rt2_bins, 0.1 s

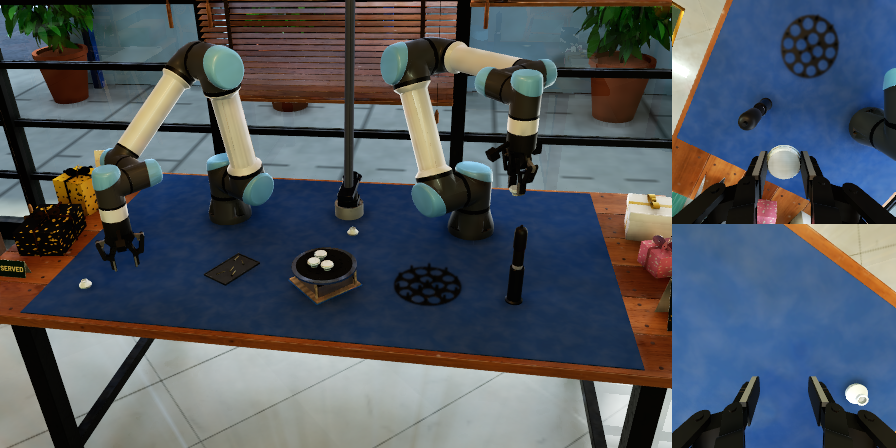R 527 -575 849, 1 0 -100, 53 -85 1, 53. L 382 526 1090, -1 0 -100, -87 -50 1, 35. Camera 2000 385 1867, -85 -19 -49, -19 98 -4

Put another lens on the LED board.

0 130 111 127 128 128 126 98 133 111 129 128 127 120 196
